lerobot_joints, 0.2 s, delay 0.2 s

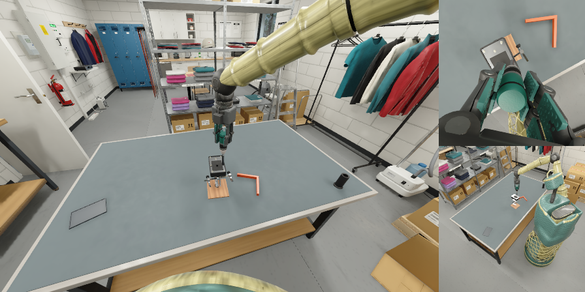R joints 145 5 45 101 -33 -60 -101, 656 103 359, 1 0 -100, -40 -92 -1, 32. Torso joints 604. Base. Head 11 36. Camera 136 17 708, 79 16 -59, 20 -98 0
{"j1.pos": 144.7, "j2.pos": 5.1, "j3.pos": 45.4, "j4.pos": 100.5, "j5.pos": -32.6, "j6.pos": -59.8, "j7.pos": -101.1, "grip.pos": 29, "t1.pos": 604.4, "forward.pos": 0.0, "left.pos": 0.0, "turn_left.pos": 0.0, "pan.pos": 11.3, "tilt.pos": 36.4}

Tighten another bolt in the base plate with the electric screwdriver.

{"j1.pos": 144.7, "j2.pos": 5.1, "j3.pos": 45.4, "j4.pos": 100.5, "j5.pos": -32.5, "j6.pos": -59.9, "j7.pos": -101.1, "grip.pos": 9, "t1.pos": 604.5, "forward.pos": 0.0, "left.pos": 0.0, "turn_left.pos": 0.0, "pan.pos": 11.2, "tilt.pos": 36.4}
